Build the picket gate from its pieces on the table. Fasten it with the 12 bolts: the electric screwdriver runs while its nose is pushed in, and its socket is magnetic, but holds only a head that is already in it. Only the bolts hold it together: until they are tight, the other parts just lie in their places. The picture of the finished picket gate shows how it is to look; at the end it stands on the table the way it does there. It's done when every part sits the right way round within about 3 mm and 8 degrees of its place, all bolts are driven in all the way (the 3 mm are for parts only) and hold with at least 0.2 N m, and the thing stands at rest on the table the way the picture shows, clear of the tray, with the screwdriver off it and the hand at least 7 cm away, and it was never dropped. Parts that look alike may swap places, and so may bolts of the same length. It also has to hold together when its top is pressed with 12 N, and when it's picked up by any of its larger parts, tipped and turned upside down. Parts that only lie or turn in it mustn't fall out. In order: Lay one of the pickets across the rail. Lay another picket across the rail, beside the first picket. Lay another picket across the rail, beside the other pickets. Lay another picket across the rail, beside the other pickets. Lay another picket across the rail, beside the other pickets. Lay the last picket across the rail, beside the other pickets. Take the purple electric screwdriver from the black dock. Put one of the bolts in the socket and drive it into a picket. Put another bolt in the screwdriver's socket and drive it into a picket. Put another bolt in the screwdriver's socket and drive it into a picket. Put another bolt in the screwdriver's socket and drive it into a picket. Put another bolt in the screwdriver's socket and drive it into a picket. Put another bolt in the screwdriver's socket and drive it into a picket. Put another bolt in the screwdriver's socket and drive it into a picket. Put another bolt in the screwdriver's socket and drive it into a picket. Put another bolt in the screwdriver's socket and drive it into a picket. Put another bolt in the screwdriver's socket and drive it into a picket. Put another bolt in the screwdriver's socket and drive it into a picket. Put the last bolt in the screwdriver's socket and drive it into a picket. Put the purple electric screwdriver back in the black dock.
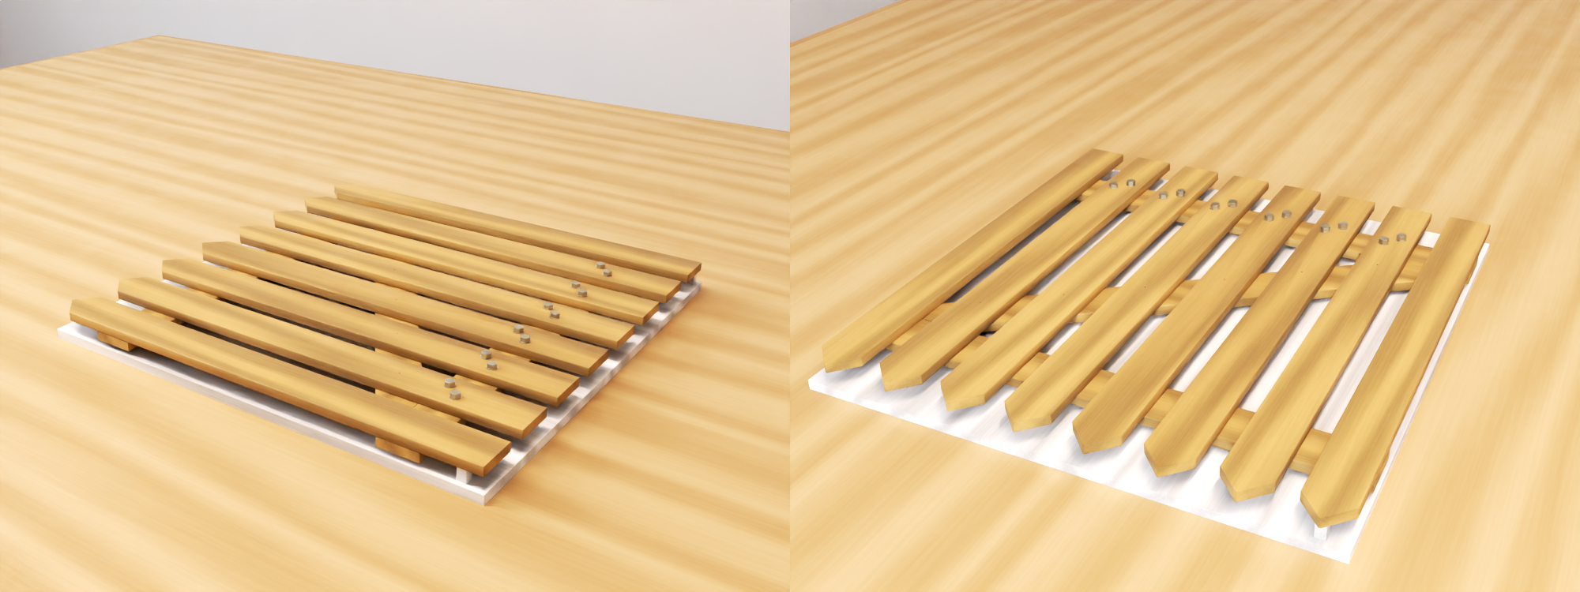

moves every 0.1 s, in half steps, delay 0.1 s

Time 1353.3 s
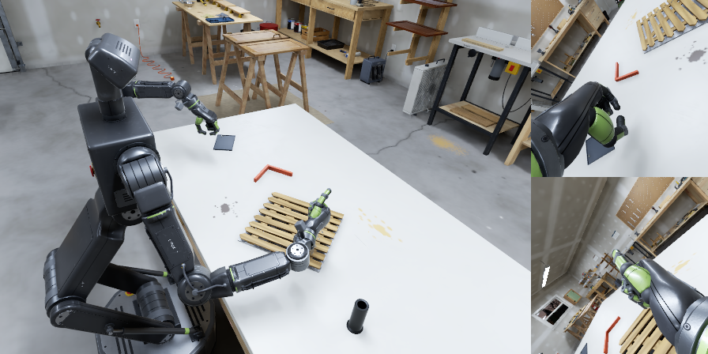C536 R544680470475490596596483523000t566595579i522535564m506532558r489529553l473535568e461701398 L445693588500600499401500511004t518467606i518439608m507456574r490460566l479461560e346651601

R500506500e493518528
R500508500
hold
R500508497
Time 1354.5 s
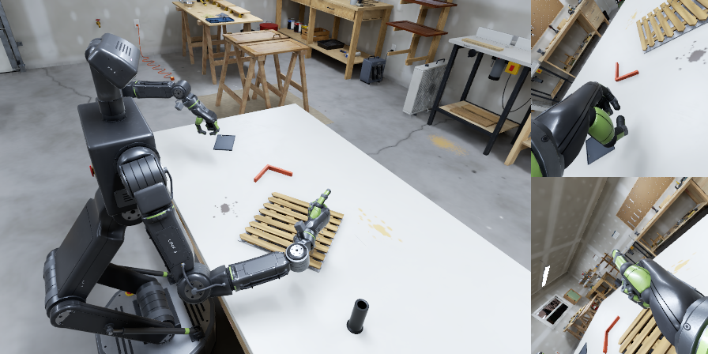C536 R544681471475490596596483523000t566595579i522535564m506532558r489529553l473535568e461703401 L445693588500600499401500511004t518467606i518439608m507456574r490460566l479461560e346651601

hold
hold
R501510498
hold
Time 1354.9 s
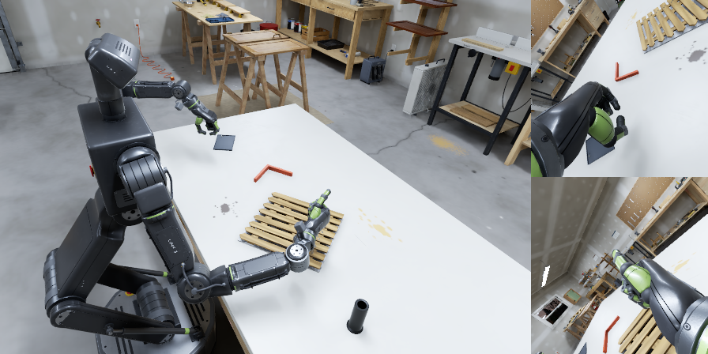C536 R544681471475491596596483523000t566595579i522535564m506532558r489529553l473535568e461703401 L445693588500600499401500511004t518467606i518439608m507456574r490460566l479461560e346651601

hold
hold
hold
R501510498
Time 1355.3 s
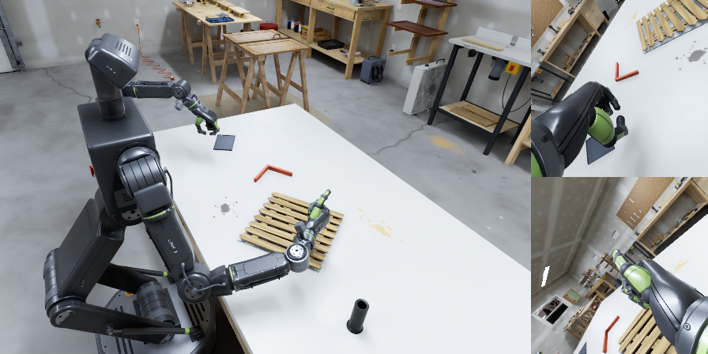C536 R544682471475491596596483523000t566595579i522535564m506532558r489529553l473535568e461703401 L445693588500600499401500511004t518467606i518439608m507456574r490460566l479461560e346651601

hold
hold
hold
R501510498
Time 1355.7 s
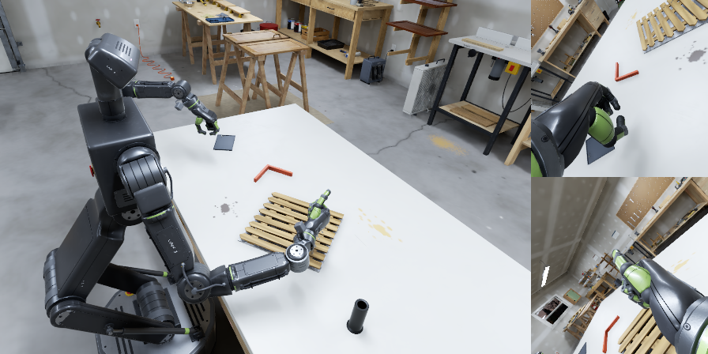C536 R544682471475491596596483523000t566595579i522535564m506532558r489529553l473535568e461704401 L445693588500600499401500511004t518467606i518439608m507456574r490460566l479461560e346651601

hold
hold
hold
hold
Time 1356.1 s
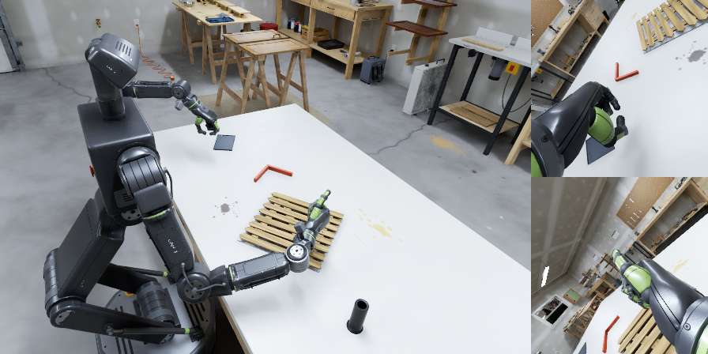C536 R544682471475491596596483523000t566595579i522535564m506532558r489529553l473535568e461704401 L445693588500600499401500511004t518467606i518439608m507456574r490460566l479461560e346651601

R501510498
hold
hold
hold
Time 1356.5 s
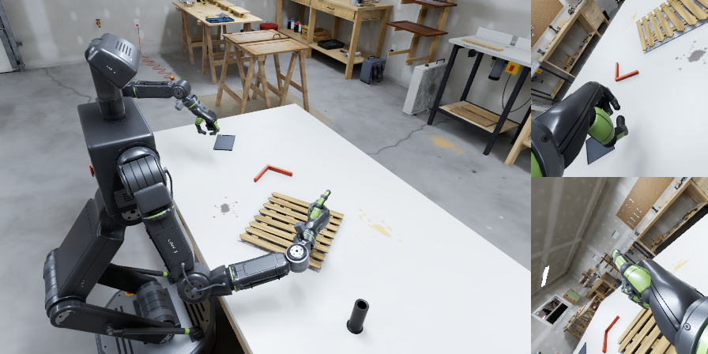C536 R544682471475491596596483523000t566595579i522535564m506532558r489529553l473535568e461704401 L445693588500600499401500511004t518467606i518439608m507456574r490460566l479461560e346651601

hold
hold
R501510498r500502497
hold
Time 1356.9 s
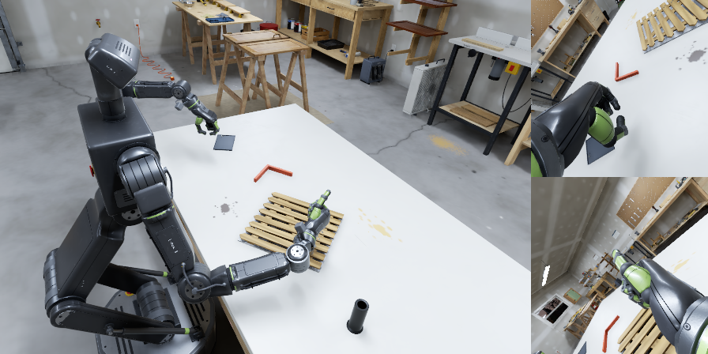C536 R544682471474491596596483524000t566595579i522535564m506532558r489529553l473535567e461704401 L445693588500600499401500511004t518467606i518439608m507456574r490460566l479461560e346651601

hold
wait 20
R500506497
R501484496
R502462494
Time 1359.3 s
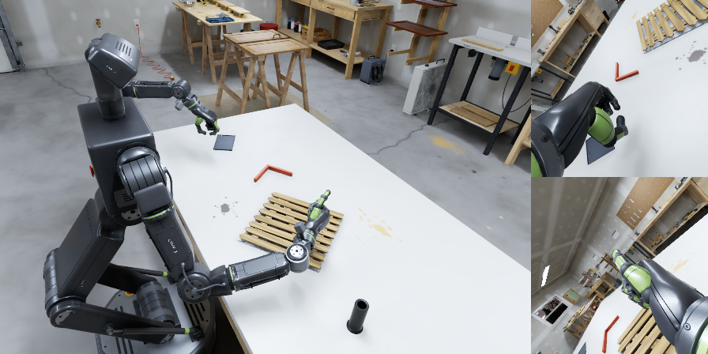C536 R544682471475491596596483523000t566595579i522535564m506532558r489529553l473535568e461703401 L445693588500600499401500511004t518467606i518439608m507456574r490460566l479461560e346651601

R502466494503500503500
R500480497
hold
hold
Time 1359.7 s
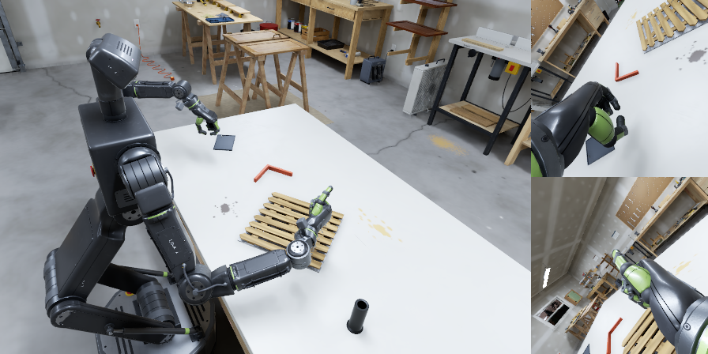C536 R545677470475489596596484523000t566595579i522535564m506532558r489529553l473535568e461702400 L446693588500600499401500511004t518467606i518439608m507456574r490460566l479461560e346651601

hold
R498496499
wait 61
Lt500498500i500502500
R495492503 L499502502500502500500t500498499i500502499
R491486511498498499500 L501506506500506500500t500493497i501506497m500500498r500500498l500500498
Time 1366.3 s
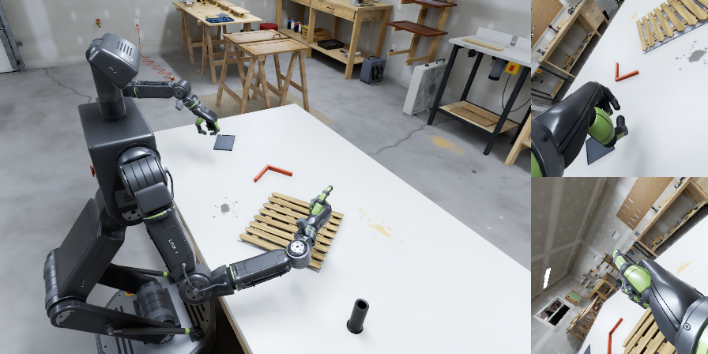C536 R544677470475489596596484523000t566595579i522535564m506532558r489529553l473535568e461702400 L445694588500600499401500511003t518467606i518439608m507456574r490460566l479461560e346651601

R480474530498494499500 L503514513500512500500t501489495i502510495m500500497r500500497
R469462550500492500500 L504522517500516500500t501489495i502510495m500500497r500500497l501500497
R458456567500490500500 L505528522498520499500t501494498i501506498m500500497r500500497
R452454574500488500500e516490500 L507530524497522500500t499506503i498495504m499500502r500500502l500500502
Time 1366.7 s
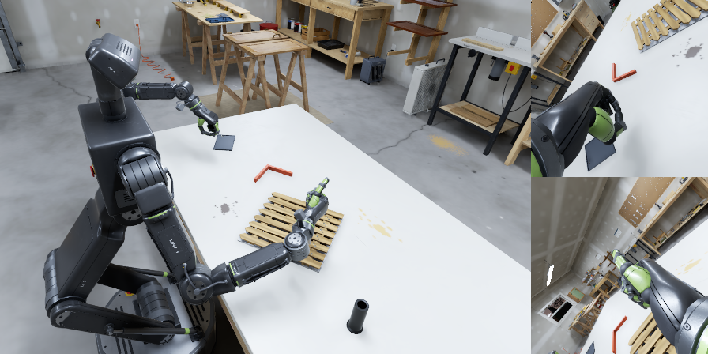C536 R541672476471489595595484527000t566595579i522535564m506532558r489529553l473535568e462702400 L446697590499600499402500519000t518459603i520447604m507456571r490460564l479461558e348654601

R449452577498486499500 L507530524499524502500i499495504r500500502l500500502
R449454577498486499500 L507530524500524500500m500500502
R451452579500486500500 L508530525500522500500m500500502r500500502l500500501
R448452579500486500500 L508530525500522500500
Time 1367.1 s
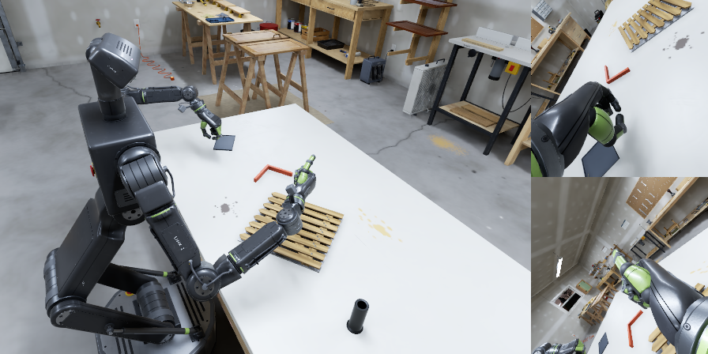C536 R528662495461489591591484537000t566595579i522535564m506532558r489529553l473535568e468700402 L448705596499600498407500538000t517464606i519442608m506456573r490460565l479461559e353662600

R449452577498488499500 L508530525500522500500
R449454577498488499500 L505530525500524500500
R451454576498488499500 L507530524500524500500
R449452577500486500500e549474535 L507528524500522500500
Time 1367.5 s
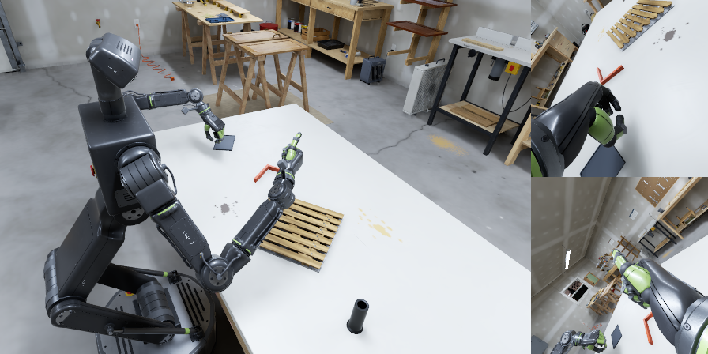C536 R519653510453489587588484545000t566595579i522535564m506532558r489529553l473535568e474697406 L450711601499600497414500551000t517465606i519442608m506456574r490460566l479461560e358667600

R449450577500486500500 L508530522499522502500
R451452579498488499500 L508530525500524503500
R451452579498488499500 L508530525502524501500
R452454577498486499500 L507530524500522500500
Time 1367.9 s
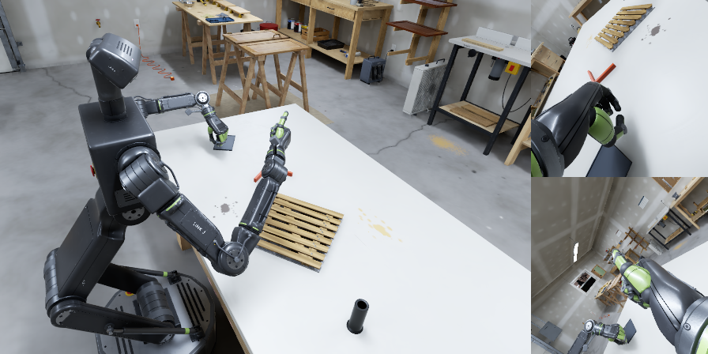C536 R507643527444489582583484554000t566595579i522535564m506532558r489529552l473535568e484692416 L452718606497600497424500565000t517465606i519442608m506456574r490460566l479461560e367672599

R451452576500486500500 L508530522500522500500
R451452576500488500500 L508530522500522500500
R452452574498488499500 L508528522500522500500
R454454571498488499500 L508526522502522501500
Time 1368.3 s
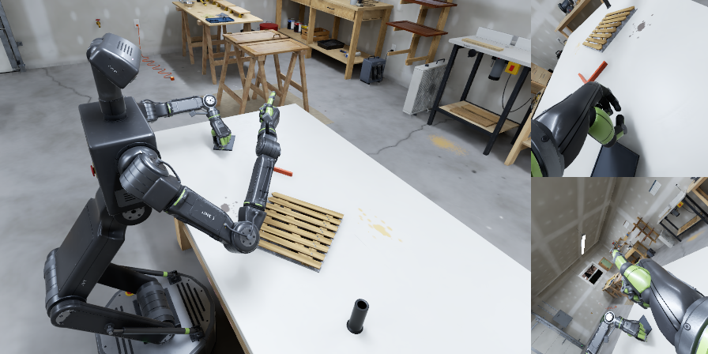C536 R496634544436488576577484562000t566595579i522535564m506532558r489529552l473535568e490687432 L453725612497600497436501577000t517465606i519442608m506456574r490460566l479461560e377675598

R463462558498492499500 L506518515502518501500
R474474538498494499500 L504512508500512500500
R486484517 L500504503
hold
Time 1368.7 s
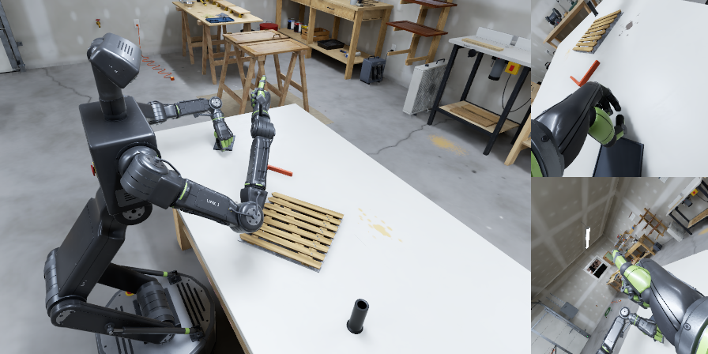C536 R488626558430489571571484568000t566595579i522535564m506532558r489529552l473535568e492682447 L455730616496600496447501585000t517465606i519442608m506456574r490460566l479461560e387675597

R498496496500500500500
L500498497
hold
hold
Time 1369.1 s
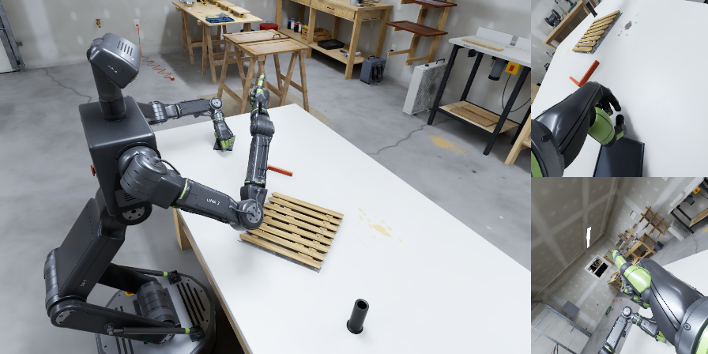C536 R488626558430489571571485568000t566595579i522535564m506532558r489529552l473535568e492682447 L455730616496600497447501585000t517465606i519442608m506456574r490460566l479461560e387675597

hold
B500501499
B499507496
B498517491
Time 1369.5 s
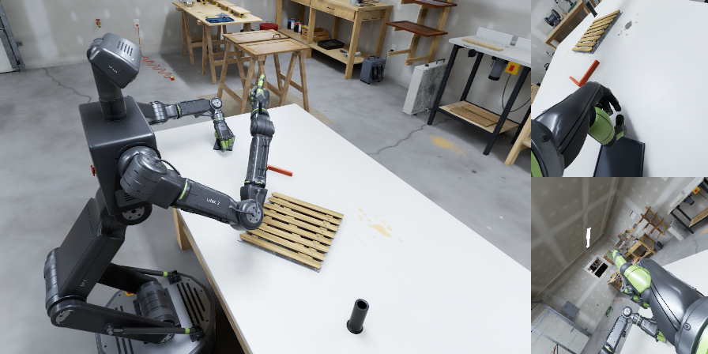C536 R488626558430489571572485568000t566595579i522535564m506532558r489529552l473535568e492682447 L455730616496600497447501585000t517465606i519442608m506456574r490460566l479461560e387675597

B497527486
B496536482
L495500503 B494544478
B494550474
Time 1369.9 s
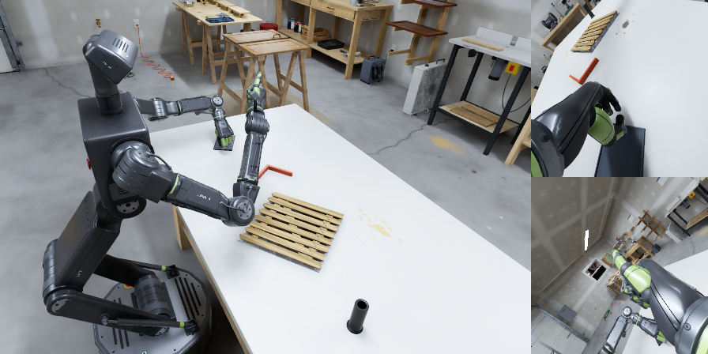C536 R484626564433489574575485565000t566595579i522535564m506532558r489529552l473535568e485682452 L454730624496600497451500587000t517465606i519442608m506456574r490460566l479461560e386675606

B494555471
B494558469
B494559469
B494558470
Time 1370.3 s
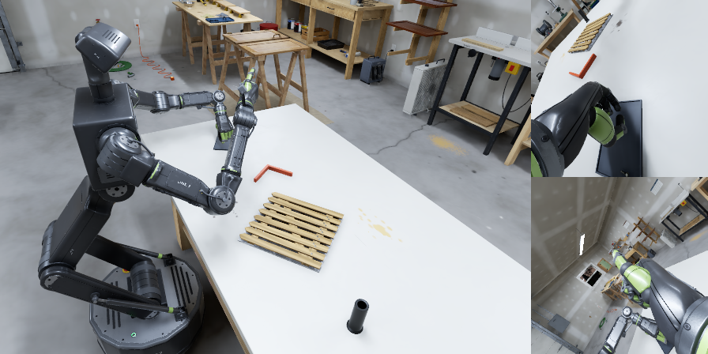C536 R477626577441489580581485557000t566595579i522535564m506532558r489529552l473535568e466682467 L453730640496600497460501592000t517465606i519442608m506456574r490460566l479461560e384675631

B494556471
B494552473
B494546476
B495539480
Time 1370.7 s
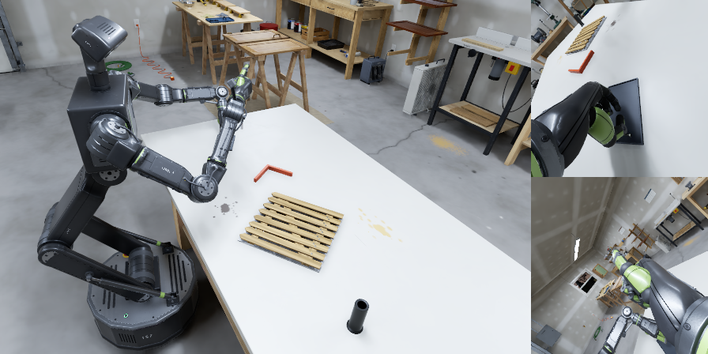C536 R472626589448489585585485550000t566595579i522535564m506532558r489529552l473535568e452682480 L454730653495600497468501595000t517465606i519442608m506456574r490460566l479461560e383675650

B497530484
B498520489
B499510494
hold
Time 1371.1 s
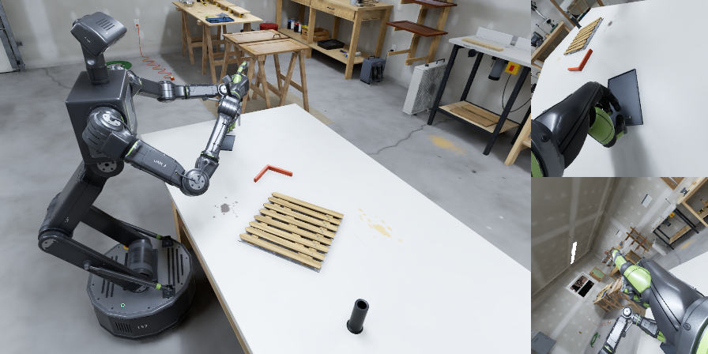C536 R471626594451489586587485547000t566595579i522535564m506532558r489529552l473535568e446682485 L455731659495600498471501596000t517465606i519442608m506456574r490460566l479461560e384675658

hold
hold
hold
hold
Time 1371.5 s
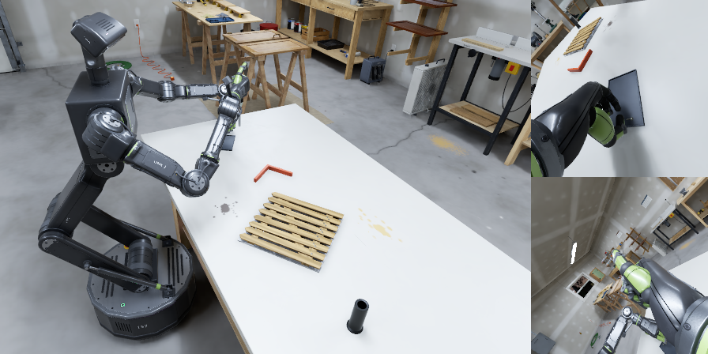C536 R471626593451489586587485547000t566595579i522535564m506532558r489529552l473535568e447682485 L455730658495600498471501596000t517465606i519442608m506456574r490460566l479461560e384675657

hold
hold
hold
hold
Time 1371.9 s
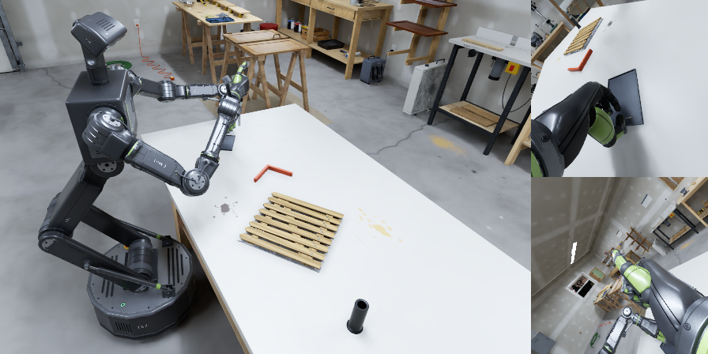C536 R471626594451489586587485547000t566595579i522535564m506532558r489529552l473535568e447682485 L455730658495600498471501596000t517465606i519442608m506456574r490460566l479461560e384675658

hold
hold
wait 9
L498498499500506500500
L497500500500512500500
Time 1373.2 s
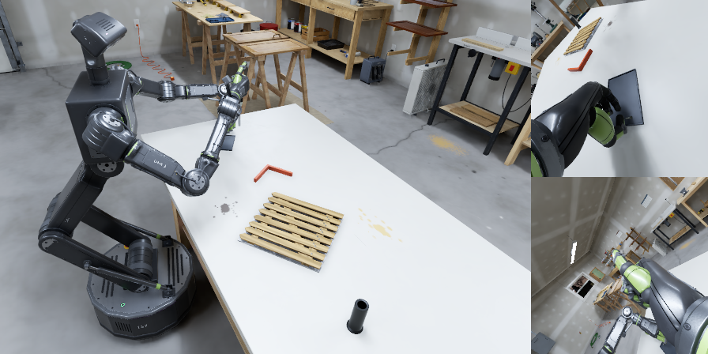C536 R471626594451489586587485547000t566595579i522535564m506532558r489529552l473535568e447682485 L454730658495600498472501596000t517465606i519442608m506456574r490460566l479461560e384675658

L497504500501518498500
L496506502503522500500
L496506502502518501500
L497504500500512500500
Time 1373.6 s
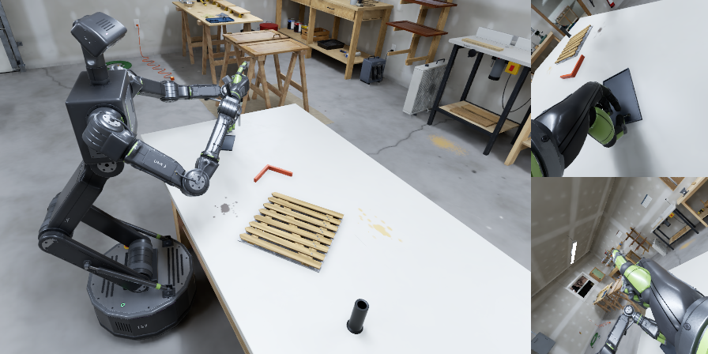C536 R471626594451489586587485547000t566595579i522535564m506532558r489529552l473535568e447682485 L454732659495600499485500599000t517465606i519442608m506456574r490460566l479461560e388674656

L497504497
L497502497
hold
L500500497
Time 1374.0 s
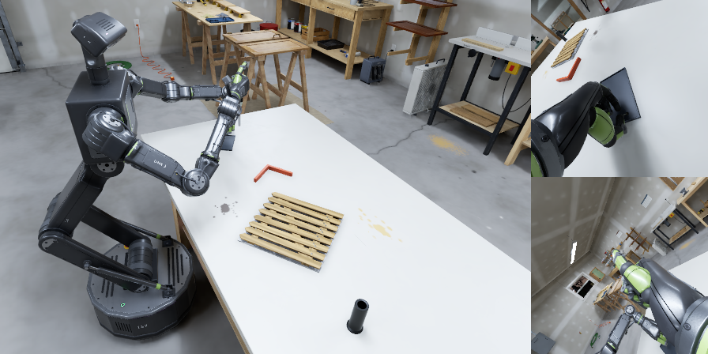C536 R471626594451489586587485547000t566595579i522535564m506532558r489529552l473535568e447682485 L454733659495600499489500599000t517465606i519442608m506456574r490460566l479461560e390674655

L500500497
hold
L497498497
hold
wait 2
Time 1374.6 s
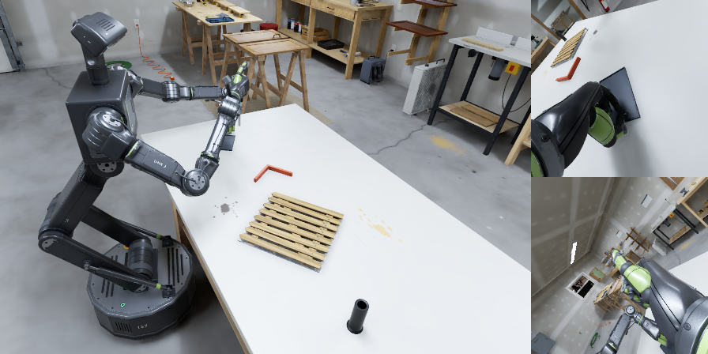C536 R471626594451489586587485547000t566595579i522535564m506532558r489529552l473535568e447682485 L454734659495600499488500599000t517465606i519442608m506456574r490460566l479461560e390674655

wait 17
L497498497
L494500498
L493502496
L494506498
L497508497
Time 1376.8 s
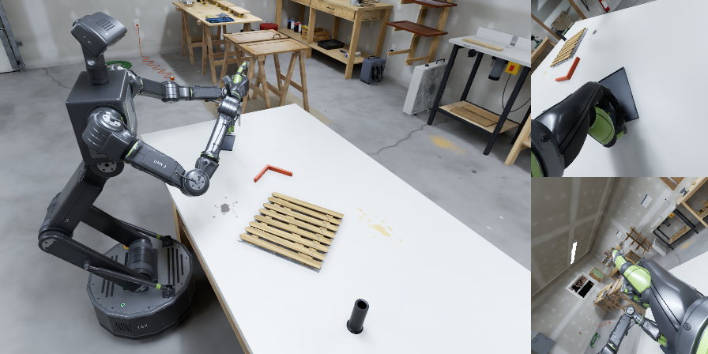C536 R471626594451489586587485547000t566595579i522535564m506532558r489529552l473535568e447682485 L453735659495600499488500599000t517465606i519442608m506456574r490460566l479461560e390675655

L498508496
L497508497
L497508497
L498496496t501500502
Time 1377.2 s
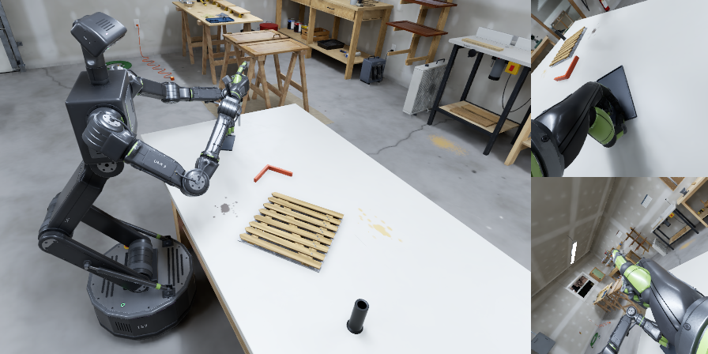C536 R471626594451489586587484547000t566595579i522535564m506532558r489529552l473535568e447682485 L453736659496600499488500599000t517464605i519442608m506456574r490460566l479461560e390675654

hold
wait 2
L497498497
hold
hold
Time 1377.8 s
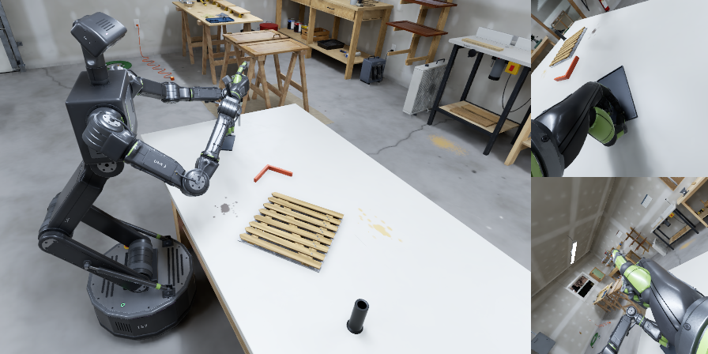C536 R471626594451489586587485547000t566595579i522535564m506532558r489529552l473535568e447682485 L453736659495600499488500599000t518464607i519442608m506456574r490460566l479461560e390675654

L498498493
L498500490t499500500
L500500487
L500498484
L500496484t500501500
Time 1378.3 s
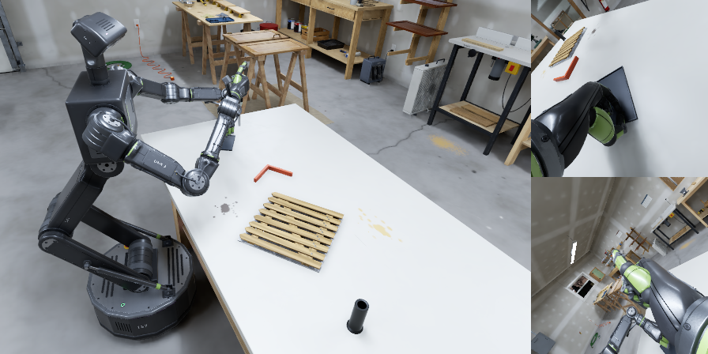C536 R471626594451489586587485547000t566595579i522535564m506532558r489529552l473535568e447682485 L453736658495600499488500599000t517463606i519442608m506456574r490460566l479461560e389676654

L499496489
hold
hold
hold
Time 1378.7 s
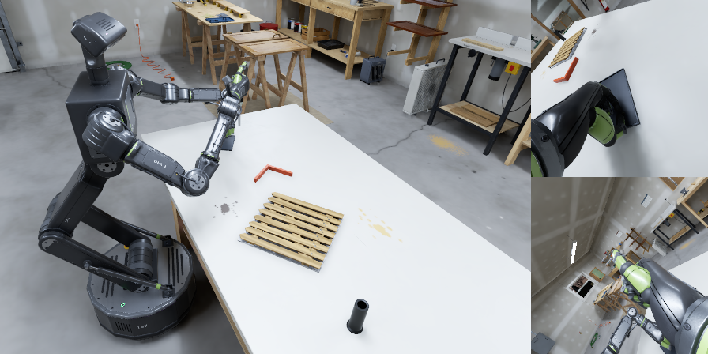C536 R471626594451489586587485547000t566595579i522535564m506532558r489529552l473535568e447682485 L454736656495600499488500599000t517464607i519442608m506456574r490460566l479461560e389676654

hold
Le506510489
L498498496
L498502496
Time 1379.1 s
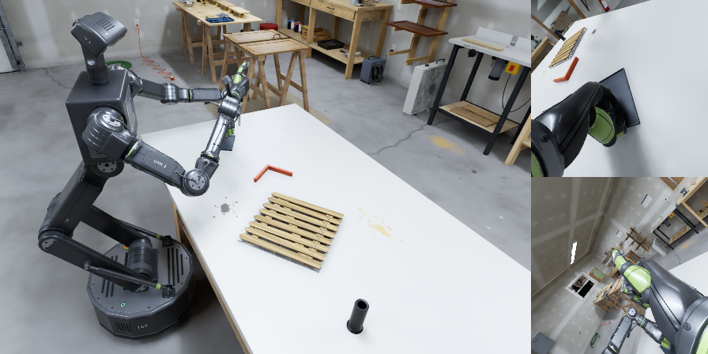C536 R471626594451489586587485547000t566595579i522535564m506532558r489529552l473535568e447682485 L454736656496600499488500599000t517464607i519442608m506456574r490460566l479461560e389677654

L498504499
L498504499
L498506499t500496500i500505500
hold
